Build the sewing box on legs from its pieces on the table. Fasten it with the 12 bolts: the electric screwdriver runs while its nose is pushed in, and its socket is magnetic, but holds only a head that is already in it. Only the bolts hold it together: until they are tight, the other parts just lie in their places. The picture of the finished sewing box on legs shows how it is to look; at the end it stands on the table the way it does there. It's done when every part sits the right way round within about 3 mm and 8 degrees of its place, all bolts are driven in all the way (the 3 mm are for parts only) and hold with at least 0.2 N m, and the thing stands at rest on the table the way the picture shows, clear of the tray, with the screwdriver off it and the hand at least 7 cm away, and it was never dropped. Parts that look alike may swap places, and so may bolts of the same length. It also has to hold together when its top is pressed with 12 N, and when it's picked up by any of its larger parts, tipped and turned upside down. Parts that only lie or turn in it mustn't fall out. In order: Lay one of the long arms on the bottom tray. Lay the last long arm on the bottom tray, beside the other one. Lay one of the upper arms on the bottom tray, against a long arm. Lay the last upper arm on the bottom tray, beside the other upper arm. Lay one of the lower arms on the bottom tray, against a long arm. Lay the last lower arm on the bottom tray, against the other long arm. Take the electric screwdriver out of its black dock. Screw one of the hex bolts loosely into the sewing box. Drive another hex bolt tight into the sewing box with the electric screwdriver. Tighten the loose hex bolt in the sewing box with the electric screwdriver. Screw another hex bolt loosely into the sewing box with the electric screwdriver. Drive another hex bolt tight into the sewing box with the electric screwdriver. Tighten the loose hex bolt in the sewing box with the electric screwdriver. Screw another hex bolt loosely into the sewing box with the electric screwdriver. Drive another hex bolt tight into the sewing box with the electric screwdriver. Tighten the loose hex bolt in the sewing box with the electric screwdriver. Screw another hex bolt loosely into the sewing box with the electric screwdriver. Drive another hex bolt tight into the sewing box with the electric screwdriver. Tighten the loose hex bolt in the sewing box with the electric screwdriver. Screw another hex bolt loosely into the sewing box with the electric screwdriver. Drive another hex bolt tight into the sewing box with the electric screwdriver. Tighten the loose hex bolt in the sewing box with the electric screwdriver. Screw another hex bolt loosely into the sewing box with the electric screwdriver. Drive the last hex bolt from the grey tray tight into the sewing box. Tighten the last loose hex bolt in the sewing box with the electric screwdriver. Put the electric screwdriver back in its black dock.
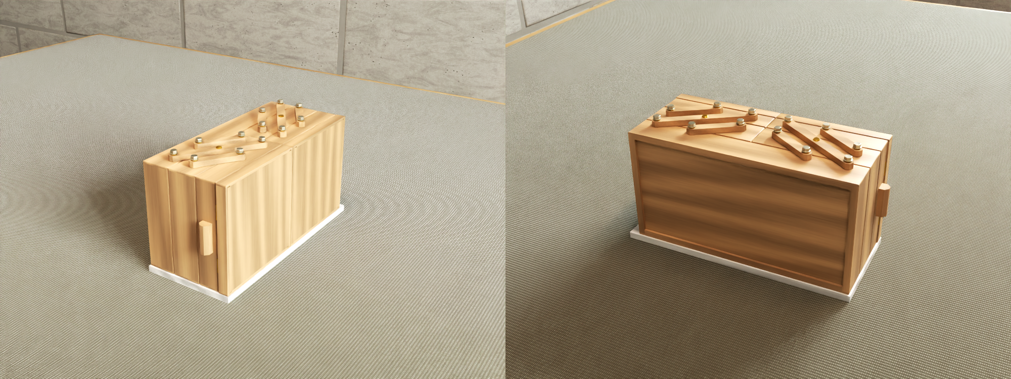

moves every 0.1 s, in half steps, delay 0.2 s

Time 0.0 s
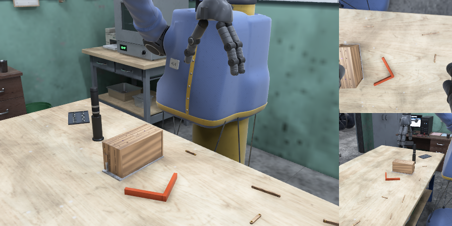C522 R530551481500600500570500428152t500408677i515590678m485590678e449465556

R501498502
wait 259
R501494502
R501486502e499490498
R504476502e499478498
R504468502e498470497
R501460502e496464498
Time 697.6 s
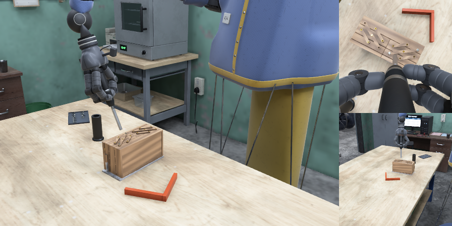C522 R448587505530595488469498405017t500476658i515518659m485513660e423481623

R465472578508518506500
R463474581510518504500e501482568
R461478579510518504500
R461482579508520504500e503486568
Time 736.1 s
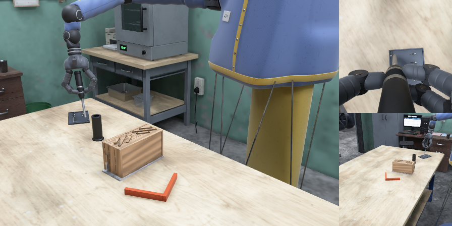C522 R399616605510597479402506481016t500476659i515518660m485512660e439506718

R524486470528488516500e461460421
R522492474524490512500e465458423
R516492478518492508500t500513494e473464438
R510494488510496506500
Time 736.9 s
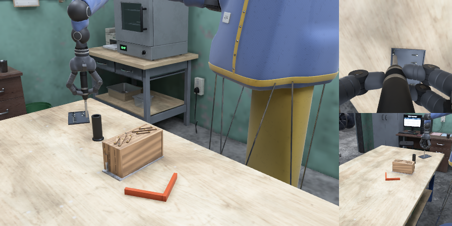C522 R404614599498600501404498472016t500476659i515518660m485512660e430495698

hold
hold
hold
hold
hold
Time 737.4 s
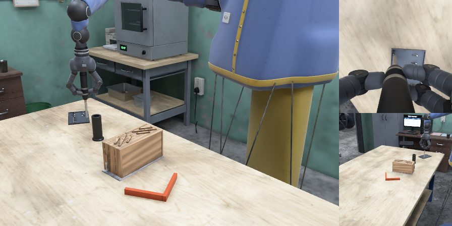C522 R404614599498600501404498472016t500476659i515518660m485512660e430495697

Rm500494497
hold
hold
hold
hold
hold
hold
hold
hold
hold
hold
Ri500487493
hold
hold
hold
hold
hold
hold
hold
hold
hold
hold
hold
hold
hold
hold
hold
hold
hold
hold
hold
hold
hold
hold
hold
hold
hold
hold
hold
hold
hold
hold
hold
hold
hold
hold
Rt500513493
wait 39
R504498500
R508506498
R510514498
R506512498
R504506498e500504500
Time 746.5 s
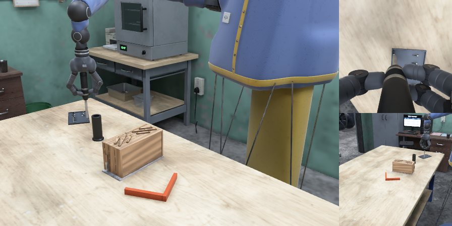C522 R405616599498600501404498472016t500476659i515518660m485512660e429496697

R504502498
R502500500
R498500502500502500500
R496500502500500500500
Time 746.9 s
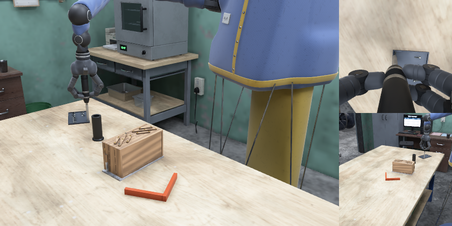C522 R405618599498600501404498472016t500476659i515518659m485512660e429497697

R498500502500490500500
R498498504500480500500
R498498506500472500500
R498498506500470500500e502496504
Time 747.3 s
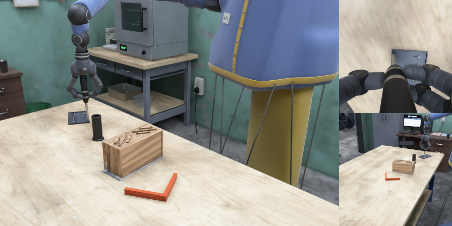C522 R404618599498600501406498465016t500476658i515518659m485512660e430497698

R498498504500474500500
R502498500500480500500
R510498494500488500500
R512498492502494500500
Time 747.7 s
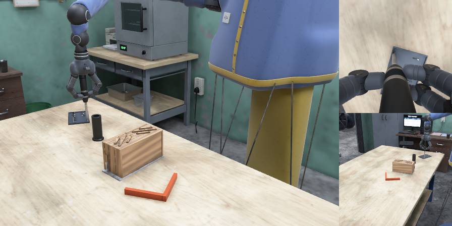C522 R403618600498600500414499449016t500476658i515518659m485512660e430496698

hold
hold
hold
hold
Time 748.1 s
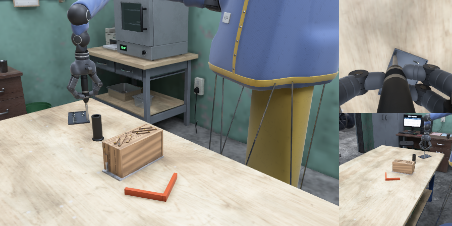C522 R404618599498600501416499446016t500476658i515518659m485512659e430495697

hold
hold
hold
hold
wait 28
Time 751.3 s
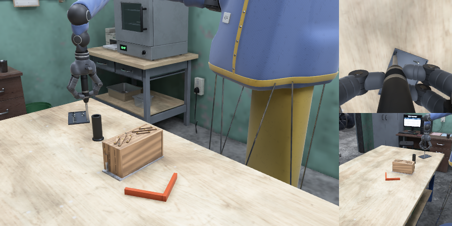C522 R404618599498600501416499446016t500476658i515518659m485512659e430495697

hold
hold
hold
hold
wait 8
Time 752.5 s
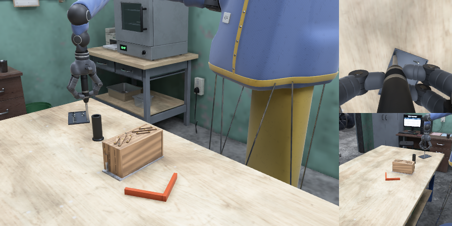C522 R404618599498600501416499446016t500476658i515518659m485512659e429495697

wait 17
R504496498
R504494498
R504490498498500500500
R502484500
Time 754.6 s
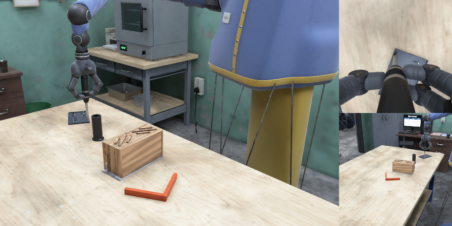C522 R404618599498600501416499446016t500476658i515518659m485512659e429495697

R498484506492504496500
R494490514486510492500
R492496524482516488500
R490500528478518486500
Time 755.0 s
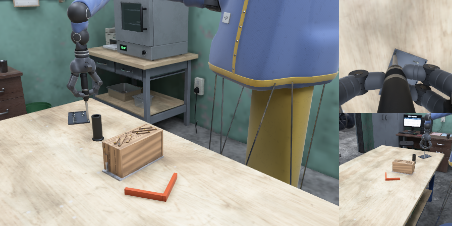C522 R403616601503600493413499450016t500476658i515518659m485512659e432496703

R488502528476518484500
R488502528476518482500
R490504526476520480500e535526557
R488504526476520480500
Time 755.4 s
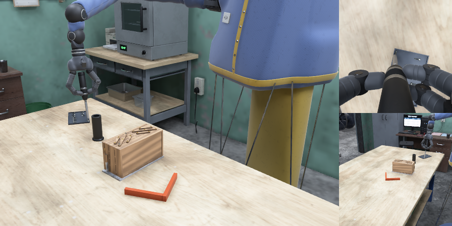C522 R401617606512597478408503461016t500476658i515518659m485512659e439502717

R488506528476518480500
R488508528476518480500
R490512526478518478500
R490514524480516478500e516526520
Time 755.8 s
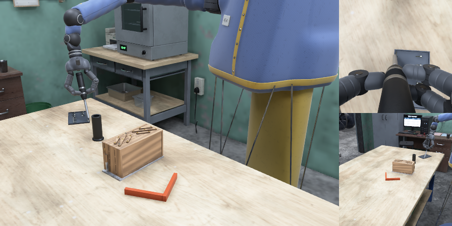C522 R398620612524588458404513474016t500476658i515518659m485512660e446508727

R490514524480516476500
R492516524480516476500
R492520522480514476500
R492516520480514474500
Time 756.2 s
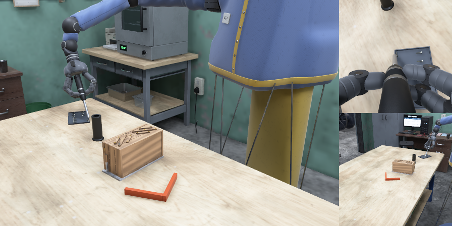C522 R396624617533575443406528482016t500476658i515518659m485512660e449514731

R494518520480514474500
R494520520482514474500
R496520518482512474500
R496520516484510476500
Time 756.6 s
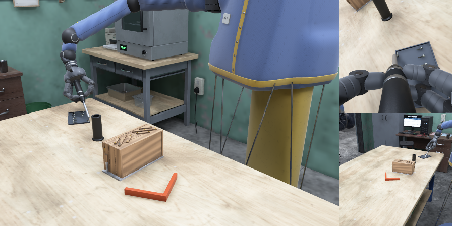C522 R394628621540561431411543486016t500476658i515518659m485512660e450521732

R498518512486508478500
R500512508490506484500
R500506504494504490500
hold
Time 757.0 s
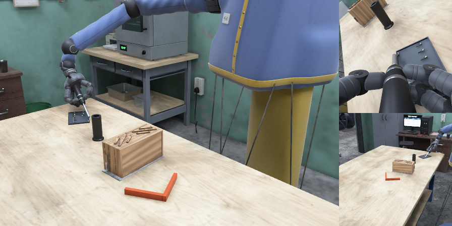C522 R393632624544546423418556486016t500476658i515518659m485512660e449528730

hold
hold
hold
hold
hold
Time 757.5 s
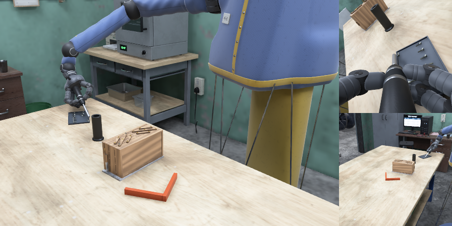C522 R393632624545545422419557486016t500476658i515518659m485512660e449529730

hold
Rm500493496
hold
hold
Rt500512494
hold
hold
hold
hold
Ri500487494
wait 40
Rt500512495
hold
hold
hold
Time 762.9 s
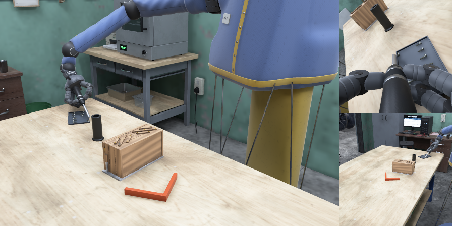C522 R393632624545545422419557486016t500476658i515518659m485512660e449529730

hold
hold
hold
hold
hold
hold
hold
hold
hold
Rm500492495
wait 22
R498498498
R490502498e486500482
R488506496
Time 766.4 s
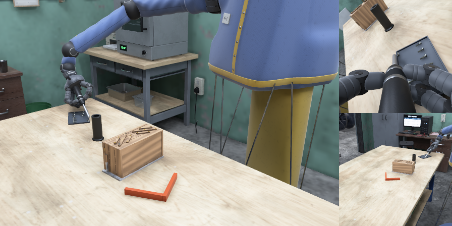C522 R393632624545545422419557486016t500476658i515518659m485512660e449529729

R488506496
R496506496
R502506496
R506504498500502502500
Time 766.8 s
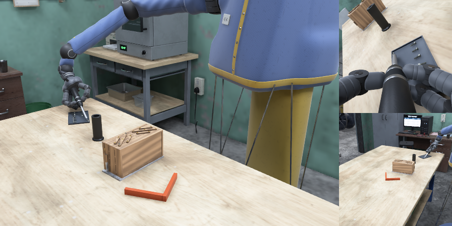C522 R390635623545544422419557486016t500476658i515518659m485512660e447530726

R510502498
R512500498
R514498498
R512496496
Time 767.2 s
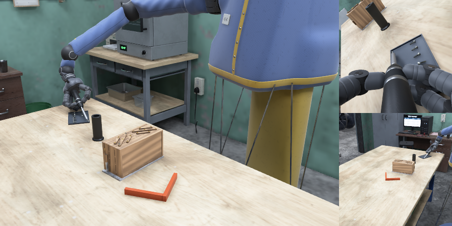C522 R391636623544544422419557487016t500477658i515519659m485512660e448531728

R508496494
R504496494
hold
hold
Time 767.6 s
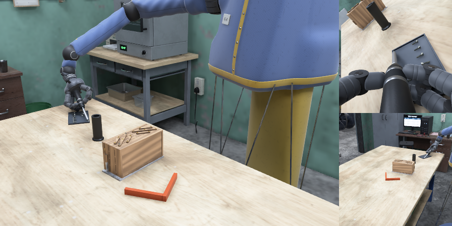C522 R393636622544544422419557487016t500476658i515518659m485512660e448531729

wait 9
R504496498
R504496496
hold
hold
R502496500m500491494
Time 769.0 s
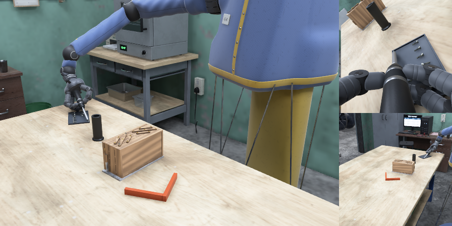C522 R393636622544544422419557487016t500476658i515518659m485512660e449531729

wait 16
Ri500487495
hold
hold
hold
Rm500491493
hold
hold
hold
hold
hold
hold
hold
hold
hold
hold
hold
hold
hold
Rm500490493
hold
R504496498500498504500
R504496496496492514500
R502496496490486524500
R502496496486484528500
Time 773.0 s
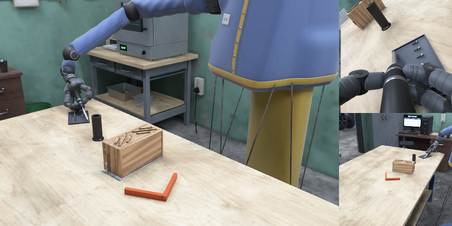C522 R393636622544545422417553484016t500476658i515518659m485512660e448531729

R504496496486484528500
R504496498486484530500
R502496498486486530500
R504496496486486528500i500488495
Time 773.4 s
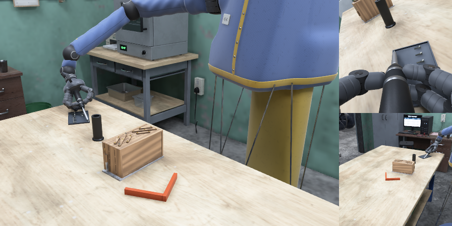C522 R392636621544545422411535470016t500476658i515518659m485512660e448529729

R504496498486484528500
R502496498484484528500
R502496496484486528500
R502498496486486528500
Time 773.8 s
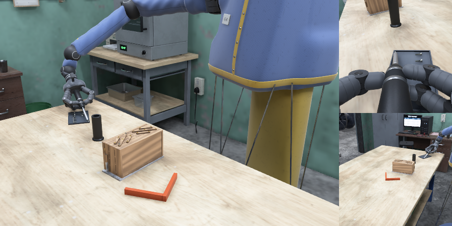C522 R392636621543545421410511457016t500476659i515518659m485512660e448528729

R504496498486486530500
R502496498486486530500i500488496
R502498498486484528500
R502496498486484528500
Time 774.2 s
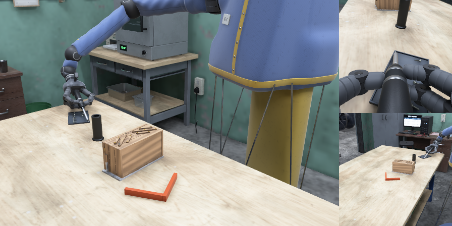C522 R392636621542544420416486448016t500476659i515518659m485512660e449527729

R502496496484486528500
R504496498484486528500
R504496498486486528500
R502496498486486528500
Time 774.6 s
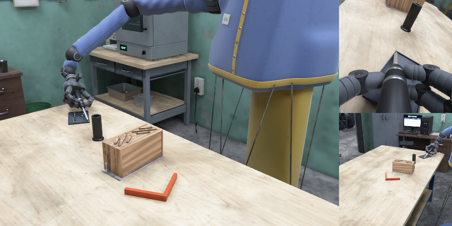C522 R392636621542543420427463442016t500476659i515518659m485512659e448526729

R502496498486486528500
R502496498486486530500
R502496498484484530500
R504496498484484528500
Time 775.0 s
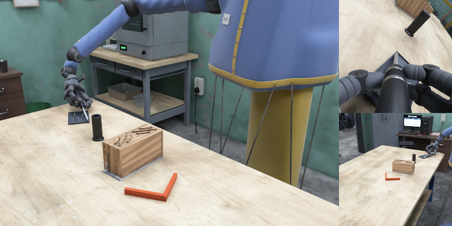C522 R392636621542542419444443441016t500476659i515518659m485512659e448525729

R502494496486486528500
R502496498486486528500
R502496500488488524500
R502496500492494514500
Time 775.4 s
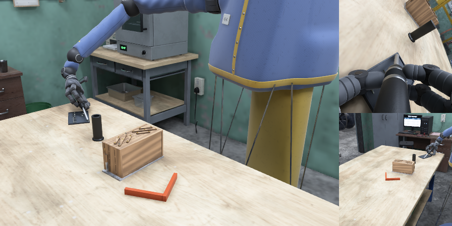C522 R392636621542541419467424444017t500476659i515518659m485512659e447524728

hold
hold
Ri500489496
Re520602504
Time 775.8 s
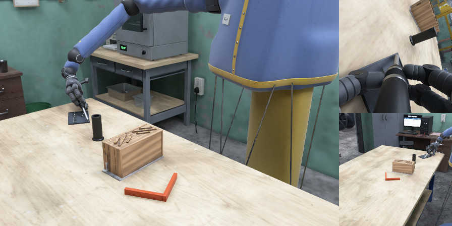C522 R392636621542540419473420446016t500476659i515518659m485512659e447524728

hold
hold
hold
hold
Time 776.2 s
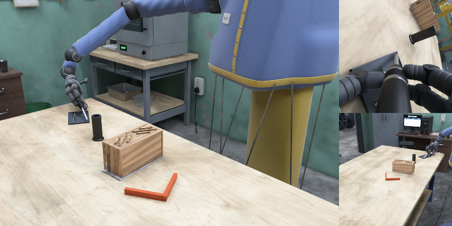C522 R392636621542541419473420446016t500476659i515518659m485512659e450534729

hold
hold
R502494498
R500492500
R496488504t500513493
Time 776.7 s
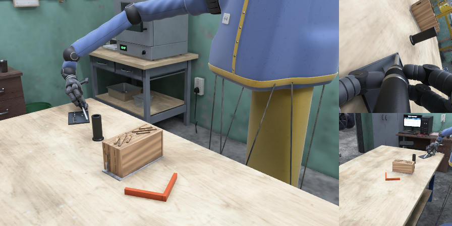C522 R392635621542540419473420446016t500476659i515518659m485512659e451536730

R492482506m500491494
R490476498504498502500
R492474490506498502500
R496480488504498502500
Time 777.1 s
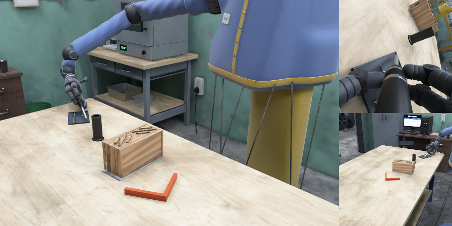C522 R390632621542542420474420445016t500476659i515518659m485512659e450535729

hold
R502494498
hold
hold
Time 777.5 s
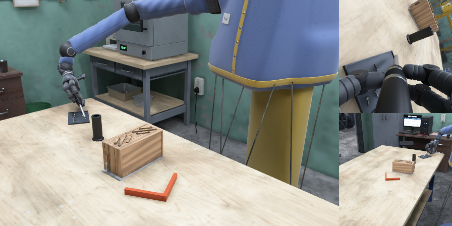C522 R389631621543543420475421444016t500476659i515518659m485512659e449533728

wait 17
Rm500492494
hold
hold
hold
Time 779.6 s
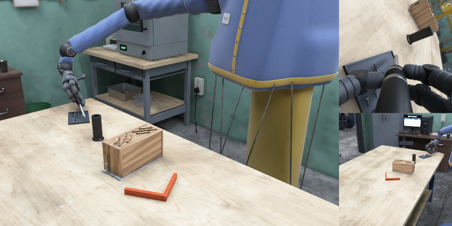C522 R389631620543543420475421444016t500476659i515518659m485512659e449533728

hold
hold
Rm500492495
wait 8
Rt500513493
hold
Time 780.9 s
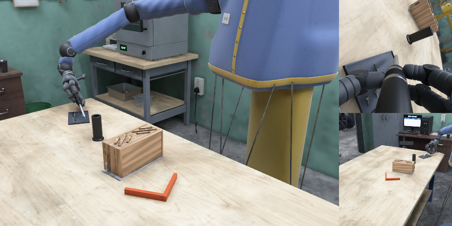C522 R389631620543543420475421444016t500476659i515518659m485512659e449533728

hold
hold
hold
hold
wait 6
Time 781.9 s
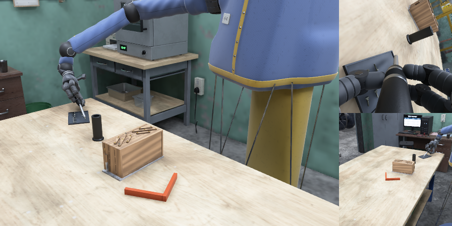C522 R389631620543543420475421444016t500476659i515518659m485512659e449533728

hold
hold
hold
hold
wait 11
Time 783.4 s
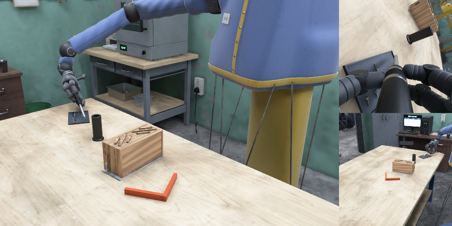C522 R389631620543543420475421444016t500476659i515518659m485512659e449533728

hold
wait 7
Rm500493496
hold
Rt500513492
